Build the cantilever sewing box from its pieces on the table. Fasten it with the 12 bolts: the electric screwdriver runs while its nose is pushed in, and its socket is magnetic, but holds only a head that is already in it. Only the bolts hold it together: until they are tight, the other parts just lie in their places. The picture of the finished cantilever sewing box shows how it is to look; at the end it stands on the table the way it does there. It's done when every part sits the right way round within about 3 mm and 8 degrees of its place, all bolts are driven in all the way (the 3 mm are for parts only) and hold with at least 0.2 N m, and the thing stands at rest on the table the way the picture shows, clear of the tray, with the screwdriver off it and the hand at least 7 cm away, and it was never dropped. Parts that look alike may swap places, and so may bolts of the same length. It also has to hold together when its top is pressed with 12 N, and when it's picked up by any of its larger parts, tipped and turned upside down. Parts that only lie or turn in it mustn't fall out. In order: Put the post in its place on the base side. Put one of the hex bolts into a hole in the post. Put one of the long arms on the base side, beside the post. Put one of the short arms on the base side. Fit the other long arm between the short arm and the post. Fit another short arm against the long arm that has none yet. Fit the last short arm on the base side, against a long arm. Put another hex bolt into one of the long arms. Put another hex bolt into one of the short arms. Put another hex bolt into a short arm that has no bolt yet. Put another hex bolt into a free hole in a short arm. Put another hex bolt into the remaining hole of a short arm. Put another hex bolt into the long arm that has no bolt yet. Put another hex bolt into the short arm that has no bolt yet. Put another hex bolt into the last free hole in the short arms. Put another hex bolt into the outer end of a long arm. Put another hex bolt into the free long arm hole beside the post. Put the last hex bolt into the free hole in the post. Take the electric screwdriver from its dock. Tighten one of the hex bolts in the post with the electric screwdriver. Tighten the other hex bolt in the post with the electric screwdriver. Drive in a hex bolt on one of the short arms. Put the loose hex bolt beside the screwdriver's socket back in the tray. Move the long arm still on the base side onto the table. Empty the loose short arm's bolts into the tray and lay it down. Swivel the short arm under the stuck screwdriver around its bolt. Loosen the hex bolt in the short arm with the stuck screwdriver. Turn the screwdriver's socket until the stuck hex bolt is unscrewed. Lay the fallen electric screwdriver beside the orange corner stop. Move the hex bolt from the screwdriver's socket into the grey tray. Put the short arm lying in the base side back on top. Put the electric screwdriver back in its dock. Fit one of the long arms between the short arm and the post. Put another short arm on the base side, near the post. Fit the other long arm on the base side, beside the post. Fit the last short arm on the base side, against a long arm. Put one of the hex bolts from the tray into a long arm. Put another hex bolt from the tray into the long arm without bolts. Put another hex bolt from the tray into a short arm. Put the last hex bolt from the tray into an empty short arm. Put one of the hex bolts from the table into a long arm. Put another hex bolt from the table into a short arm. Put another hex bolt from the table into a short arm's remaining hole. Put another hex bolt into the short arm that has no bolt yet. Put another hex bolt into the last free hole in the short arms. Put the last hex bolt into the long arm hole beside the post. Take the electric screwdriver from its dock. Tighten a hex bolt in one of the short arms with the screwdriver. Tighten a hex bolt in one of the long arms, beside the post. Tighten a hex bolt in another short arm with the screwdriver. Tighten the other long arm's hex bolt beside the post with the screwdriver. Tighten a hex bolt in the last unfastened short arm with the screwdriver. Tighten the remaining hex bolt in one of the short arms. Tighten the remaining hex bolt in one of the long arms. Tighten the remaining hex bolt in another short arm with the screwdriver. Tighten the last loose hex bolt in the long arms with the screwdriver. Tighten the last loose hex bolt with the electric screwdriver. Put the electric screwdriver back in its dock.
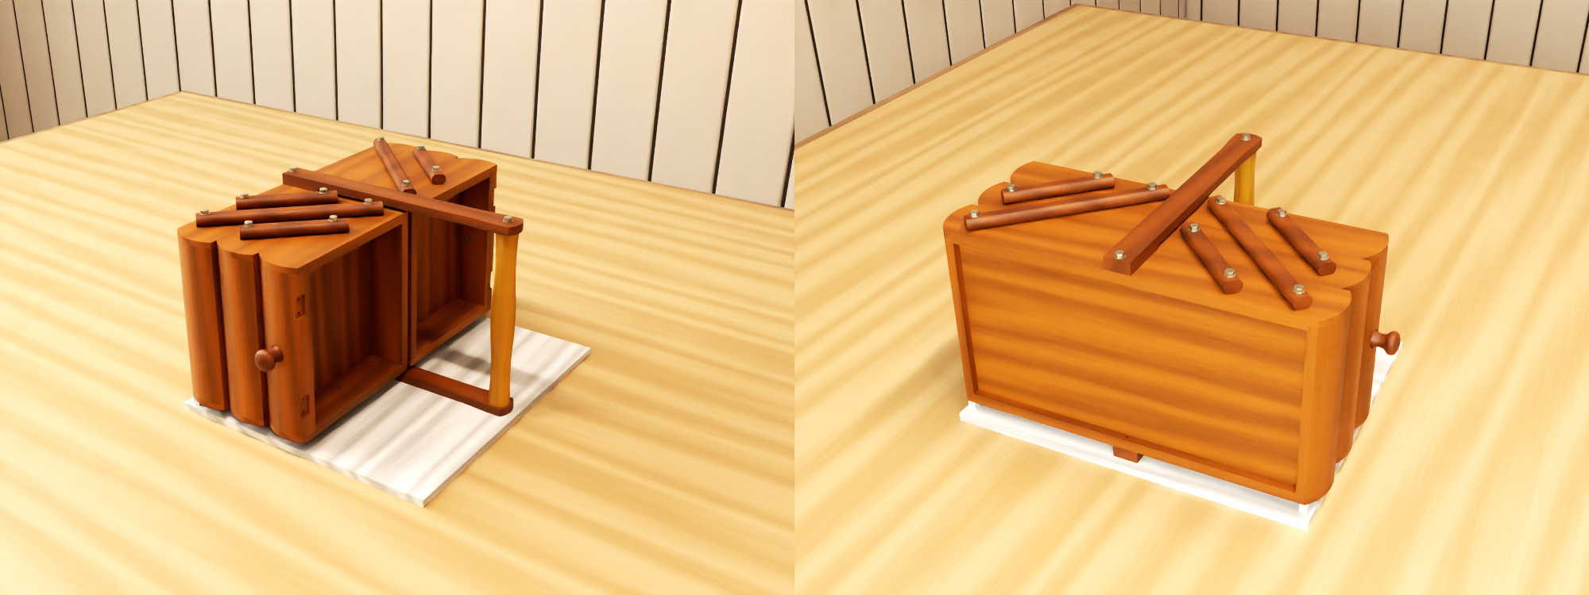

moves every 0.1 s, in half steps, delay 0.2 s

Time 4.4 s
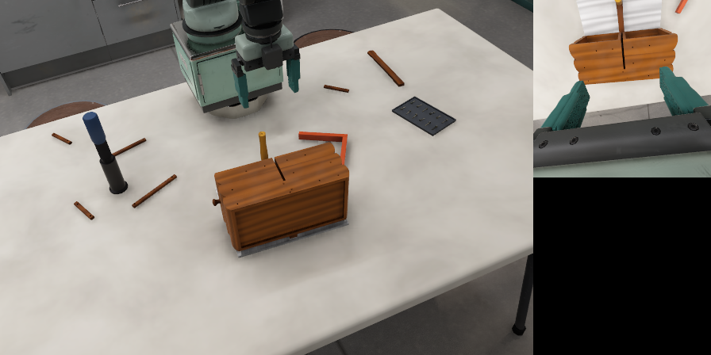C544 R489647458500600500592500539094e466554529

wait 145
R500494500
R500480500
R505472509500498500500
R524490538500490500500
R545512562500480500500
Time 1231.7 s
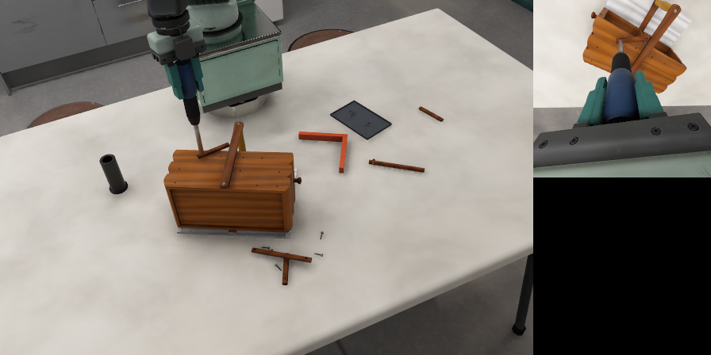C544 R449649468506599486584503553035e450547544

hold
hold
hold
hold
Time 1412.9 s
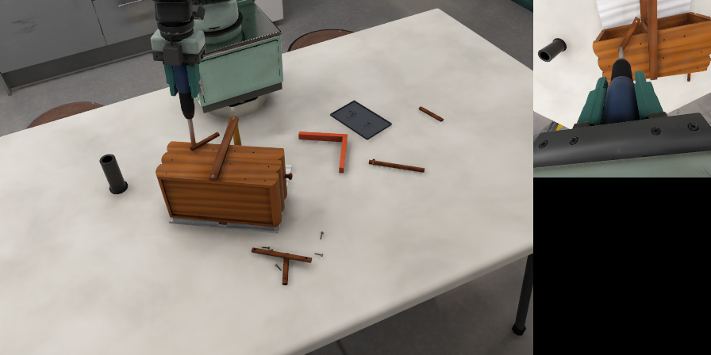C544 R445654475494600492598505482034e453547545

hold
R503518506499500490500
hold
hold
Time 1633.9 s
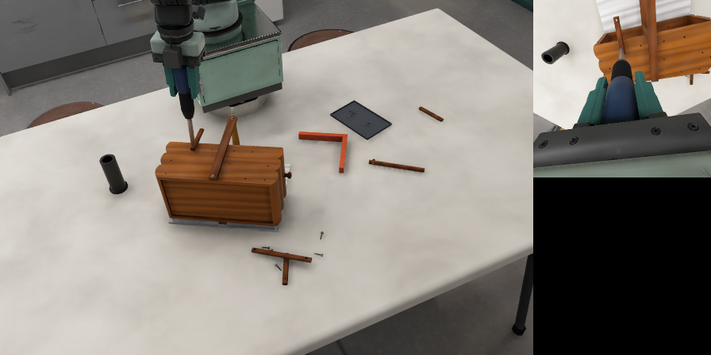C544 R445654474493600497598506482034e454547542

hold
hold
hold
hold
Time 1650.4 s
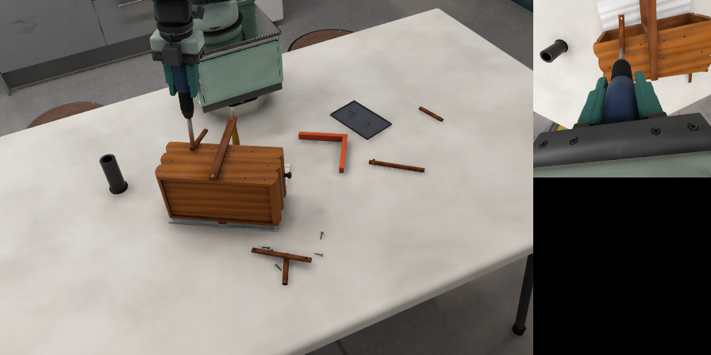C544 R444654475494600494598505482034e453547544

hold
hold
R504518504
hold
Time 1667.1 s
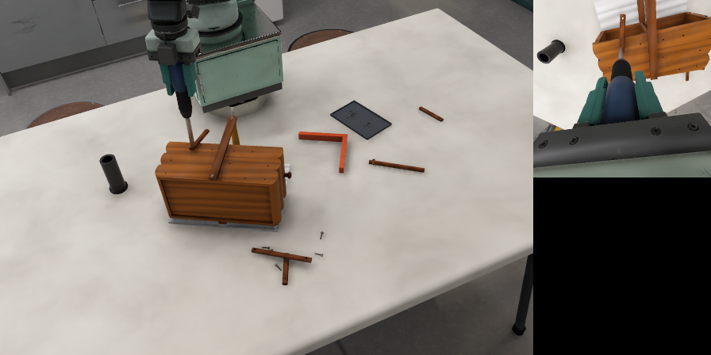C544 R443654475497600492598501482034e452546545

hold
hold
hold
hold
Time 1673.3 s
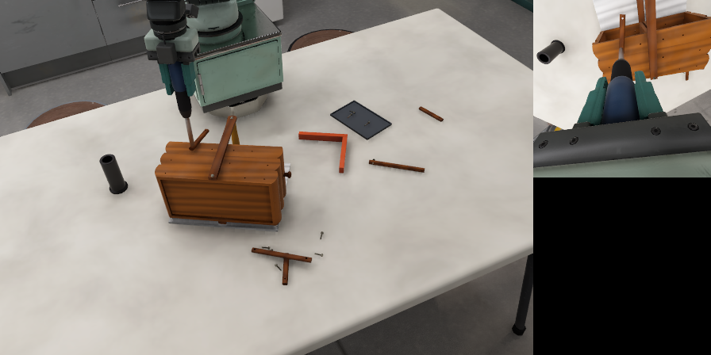C544 R443654476498600491598500482034e452546546

hold
hold
hold
hold
hold
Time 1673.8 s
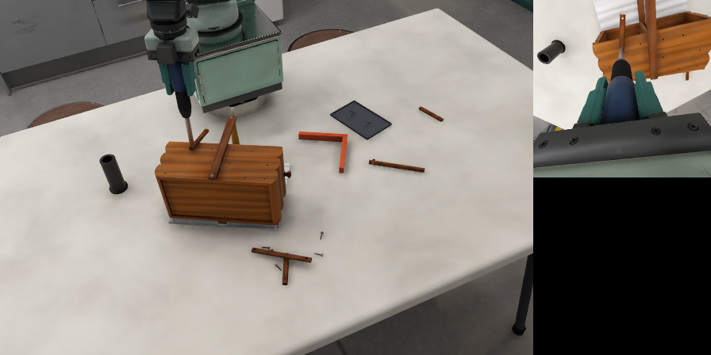C544 R443653476498600492598501482034e452546546

hold
hold
hold
hold
hold
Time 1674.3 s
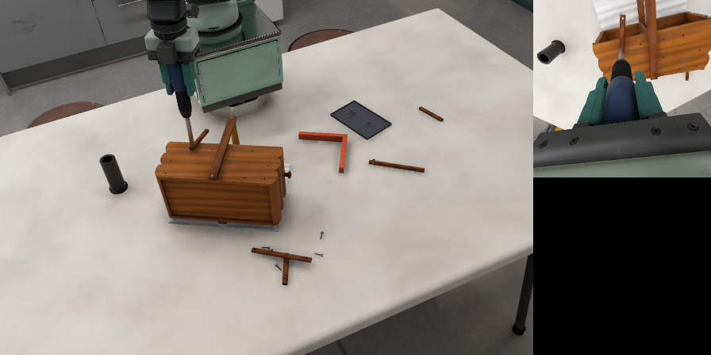C544 R443653476498600492598501482034e452546546

hold
hold
hold
hold
hold
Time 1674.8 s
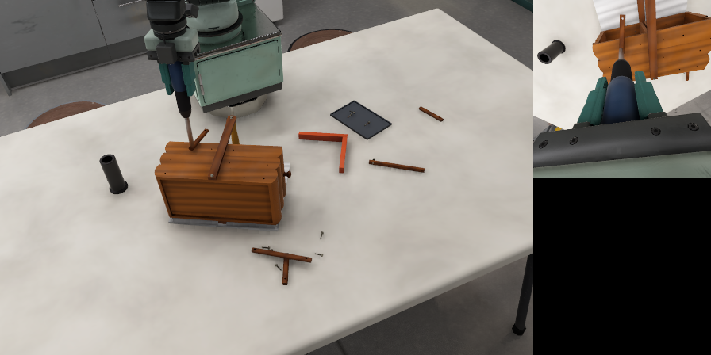C544 R443653476498600492598501482034e452546546

hold
hold
hold
hold
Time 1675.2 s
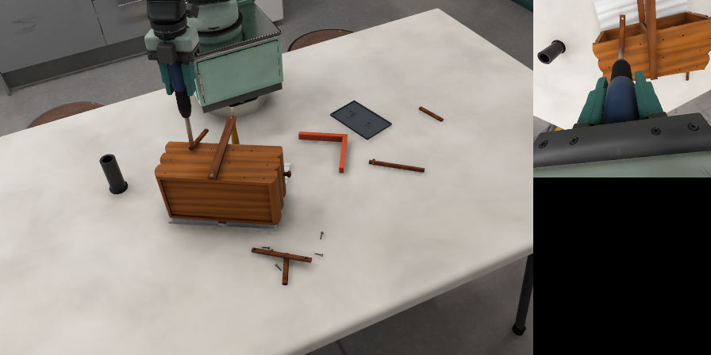C544 R443654476498600492598500482034e452546546

hold
R504518504
R503518506
R500518506
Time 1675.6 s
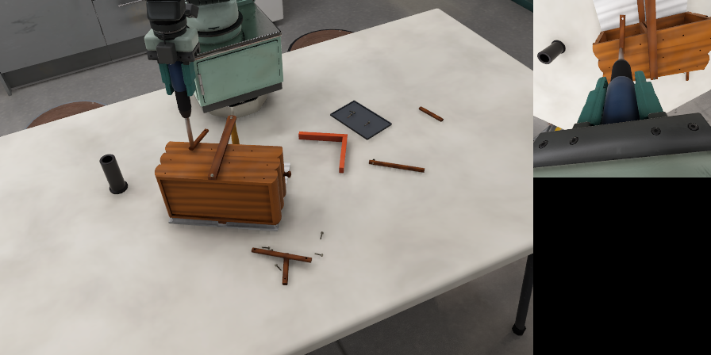C544 R443653476498600492598501482034e452546546

hold
R503518506500498489500
hold
R505518506500500489500
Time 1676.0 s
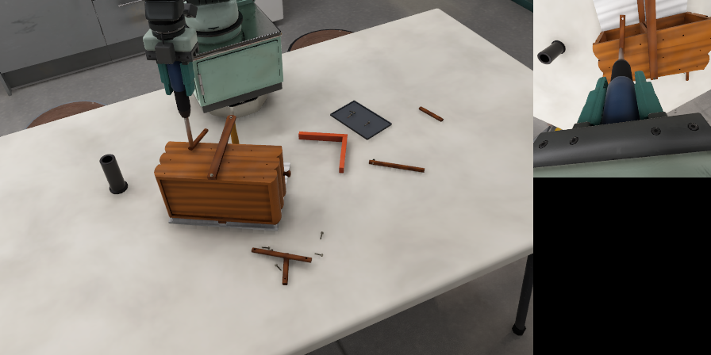C544 R442653476498600492598500483034e451546546

R503518506
hold
hold
hold
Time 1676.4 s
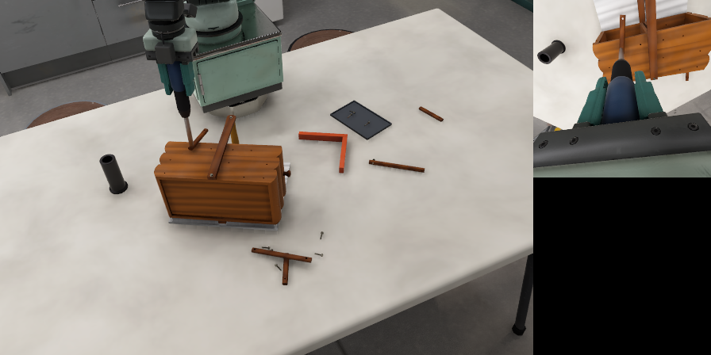C544 R442653476498600492598500482034e451546546

hold
hold
hold
hold
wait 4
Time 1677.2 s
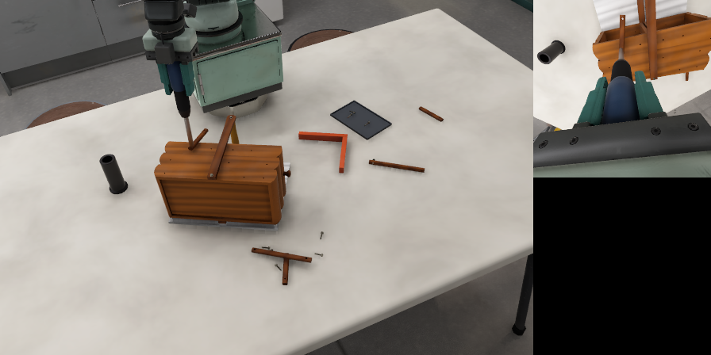C544 R442653476498600492598500482034e451546546

hold
hold
hold
hold
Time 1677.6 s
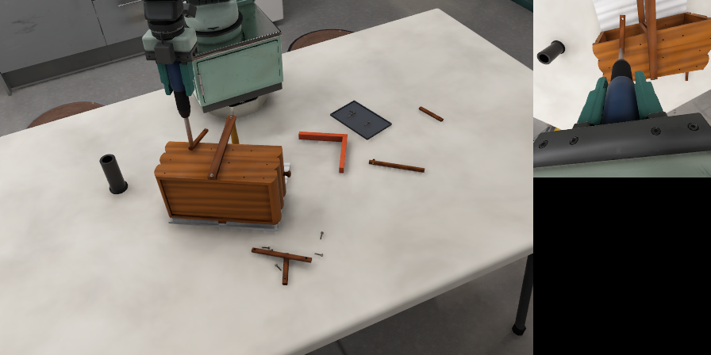C544 R442653476499600492598500482034e451546545

R504520504
R504518504
R503518506
hold
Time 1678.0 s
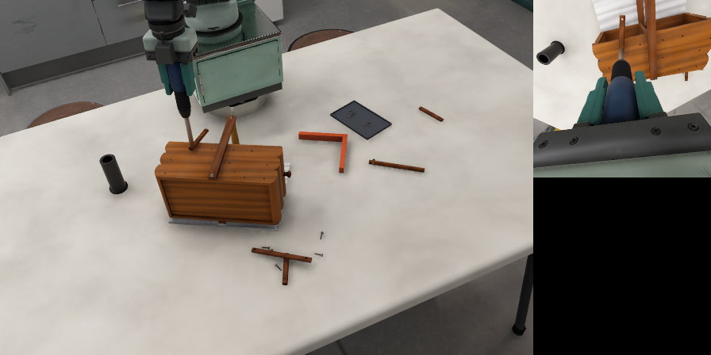C544 R442653476499600492598500482034e451546545

hold
hold
hold
hold
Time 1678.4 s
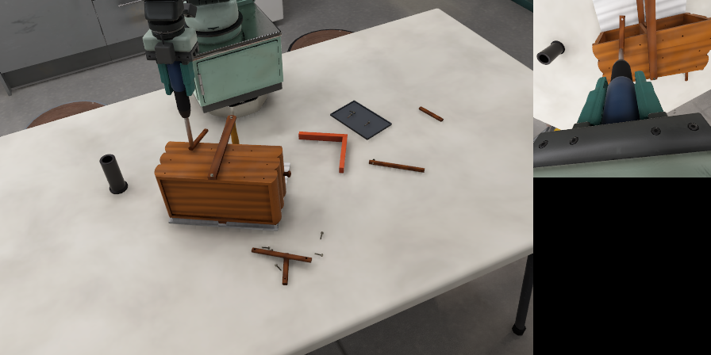C544 R442654476499600492598499482035e451546546

hold
hold
R501520504
R504518504
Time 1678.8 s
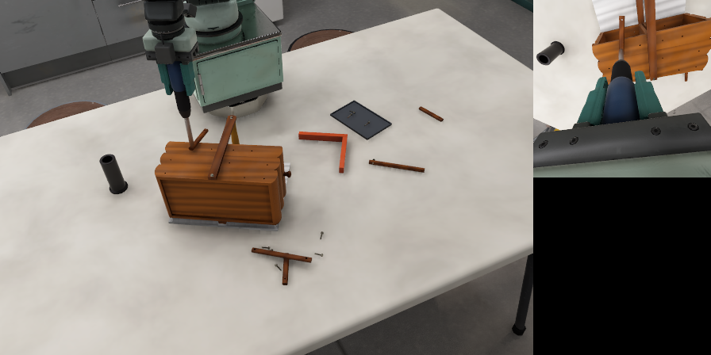C544 R442653476499600492598500482035e451546545

hold
R503518503
R501518504
hold
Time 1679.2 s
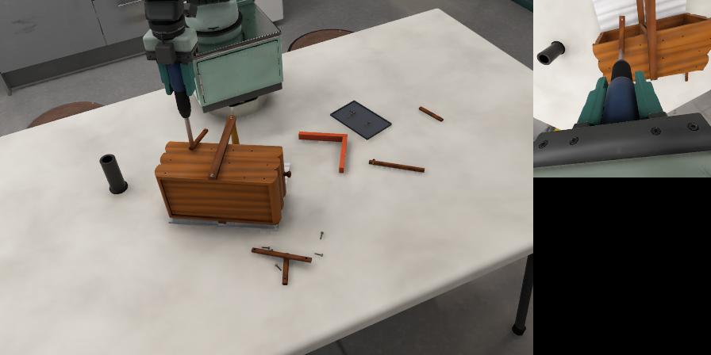C544 R442653476499600492598500482034e451546545

hold
hold
hold
hold
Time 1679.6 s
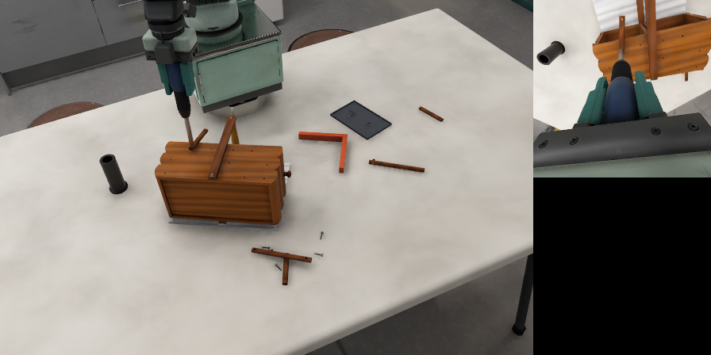C544 R442653476499600492598500482034e451546546

hold
R503518503500500489500
R504518504
hold
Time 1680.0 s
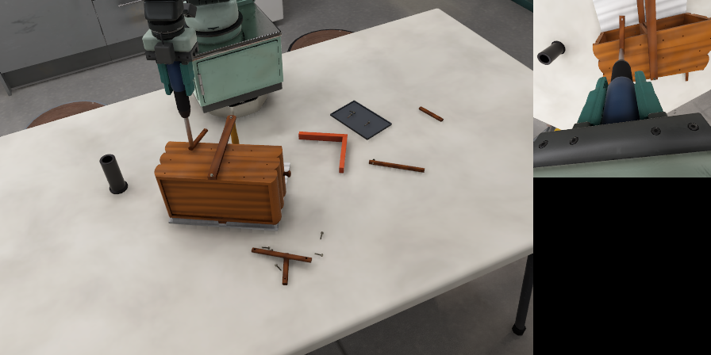C544 R442653476499600492598500482034e451546545

hold
hold
hold
hold
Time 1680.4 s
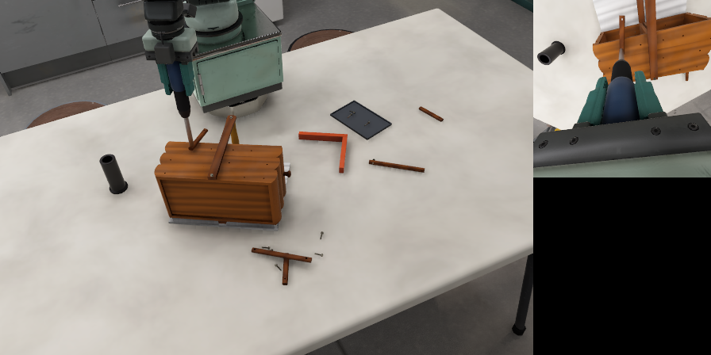C544 R442653476499600492598500482034e451546545

hold
hold
hold
hold
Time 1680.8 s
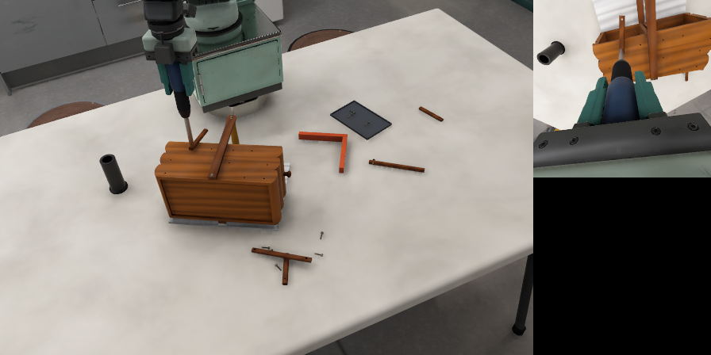C544 R442653476499600492598499482034e451546545

hold
hold
hold
hold
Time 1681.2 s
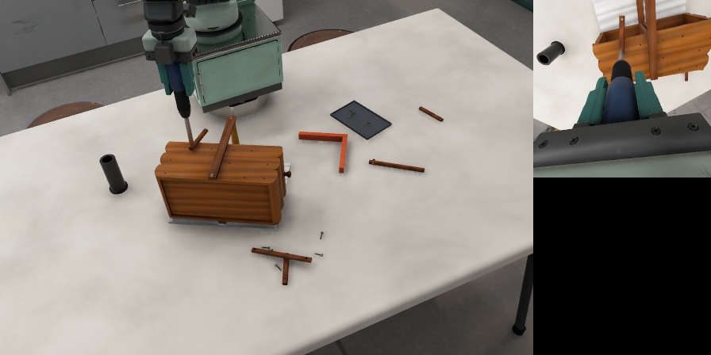C544 R442654476499600492598499482034e451546545

hold
hold
hold
hold
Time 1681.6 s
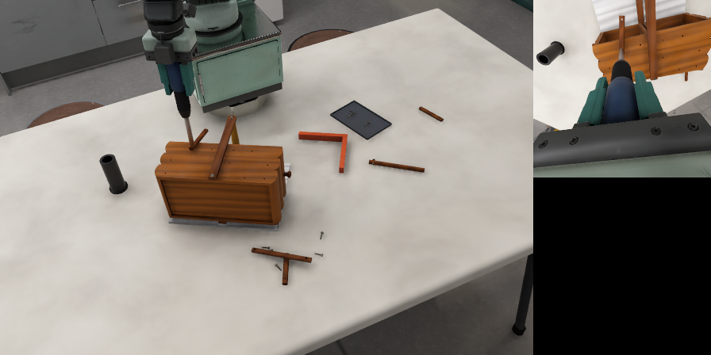C544 R442654476499600492598499482034e451546545

hold
hold
hold
hold
hold
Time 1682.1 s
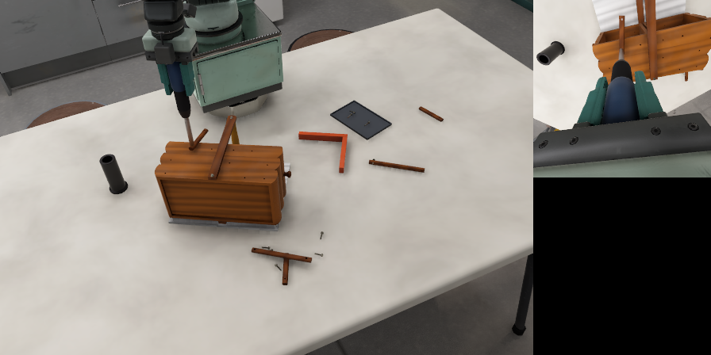C544 R442654476499600492598499482034e451546545

hold
hold
hold
hold
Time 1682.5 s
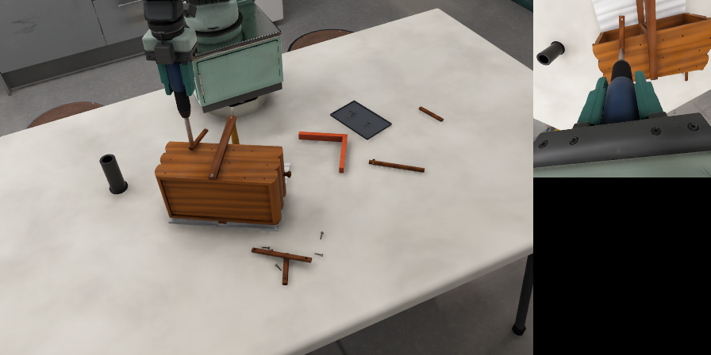C544 R442654476499600492598499482034e451546545

hold
hold
hold
R505518506
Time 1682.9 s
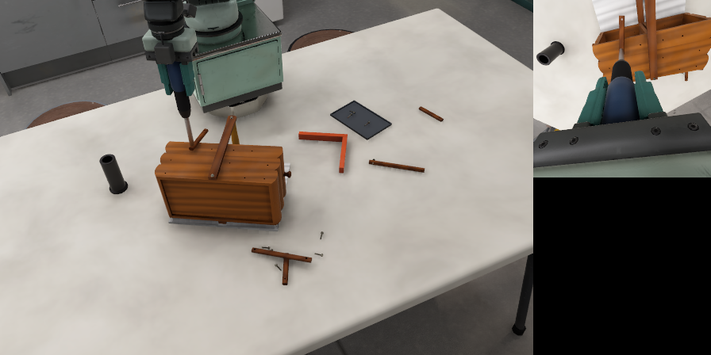C544 R442654476499600492598499482034e451546545

hold
hold
hold
hold
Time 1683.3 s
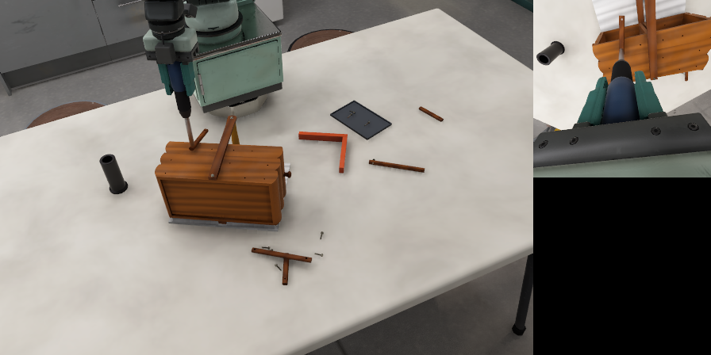C544 R442654476499600492598499482034e451546545

hold
hold
R503518506
hold
hold
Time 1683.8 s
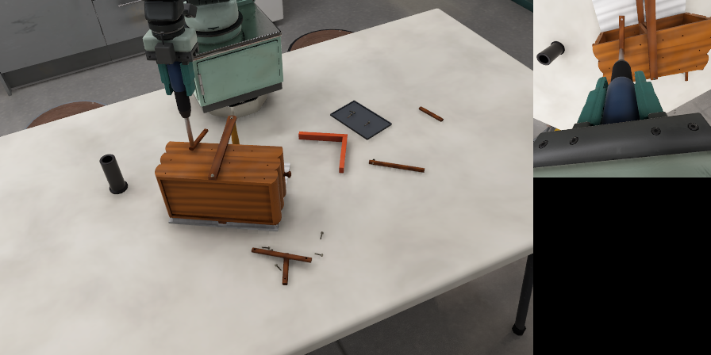C544 R442654476499600492598499482034e451546545

R503518506500500489500
hold
hold
hold
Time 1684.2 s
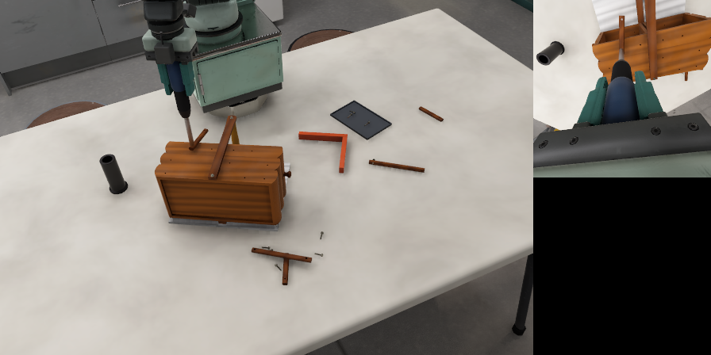C544 R442654476500600492598499482034e451546545

R504518504
hold
hold
R504518504502500487500
hold
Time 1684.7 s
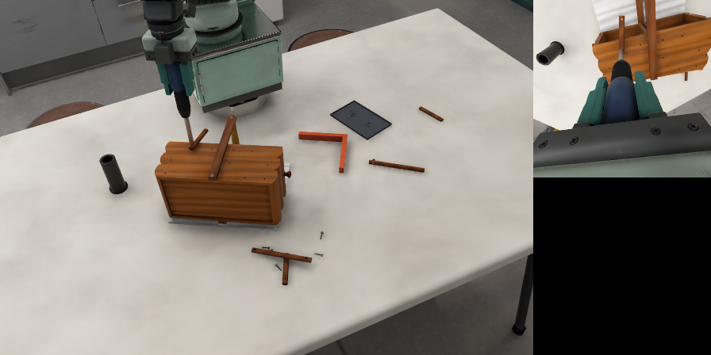C544 R442654476500600492598499482034e451546545

hold
hold
R504518507
hold
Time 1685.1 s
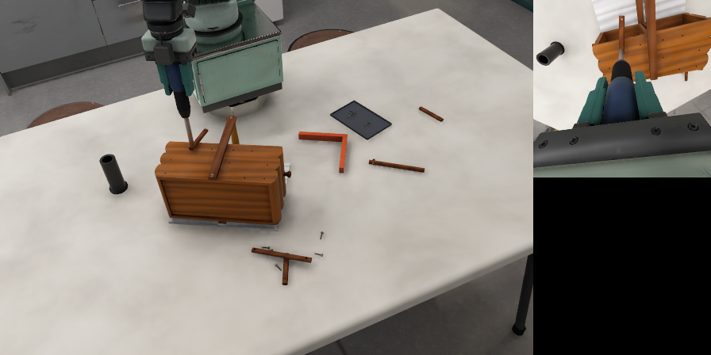C544 R442654476500600493598499482034e451547545

hold
hold
hold
hold
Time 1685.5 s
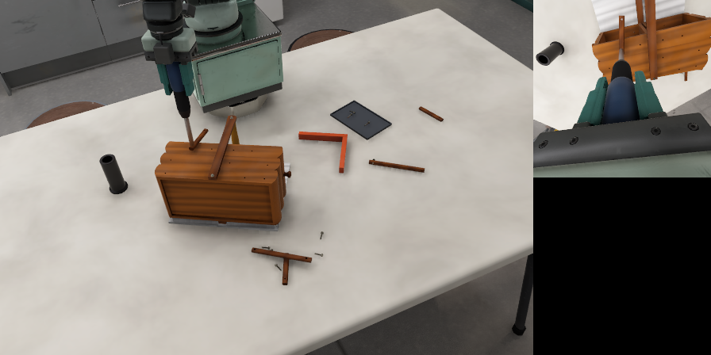C544 R442654476500600492598499482034e451546545

hold
hold
hold
hold
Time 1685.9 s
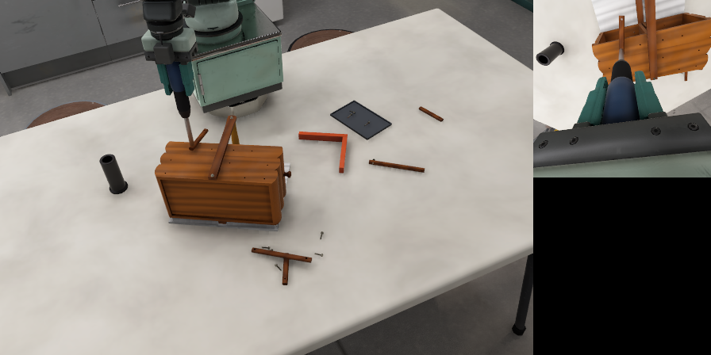C544 R442654476500600492598499482034e451546545

hold
R503518506
hold
hold
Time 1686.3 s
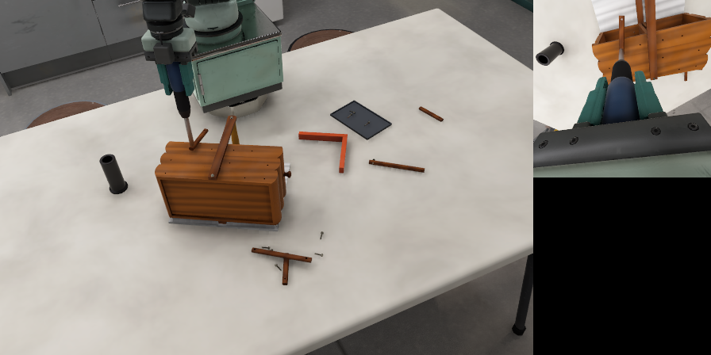C544 R442654476500600492598499482034e451546545

R504518504502498487500
hold
hold
hold
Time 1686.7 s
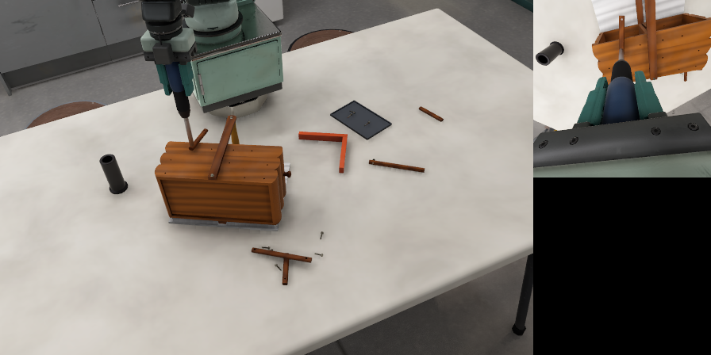C544 R442654476500600493598498483034e451547545

R504518507502500487500
hold
hold
hold
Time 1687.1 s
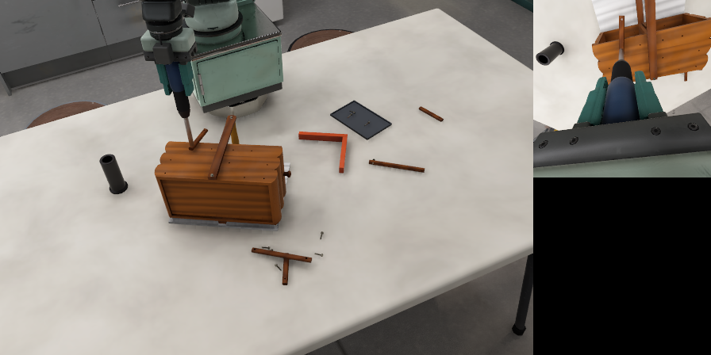C544 R442654476500600492598498482034e451546545

hold
hold
hold
hold
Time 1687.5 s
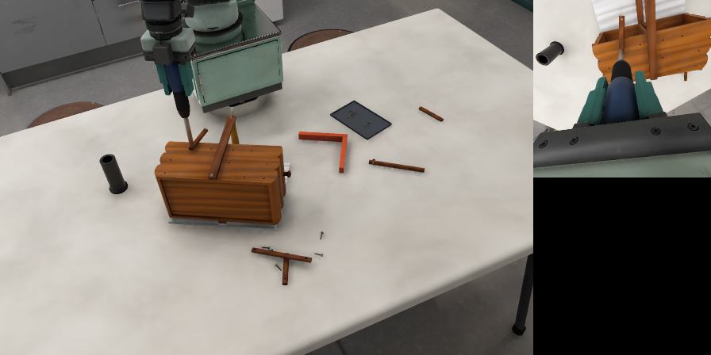C544 R442654476501600492598498483034e451546545

hold
hold
hold
hold
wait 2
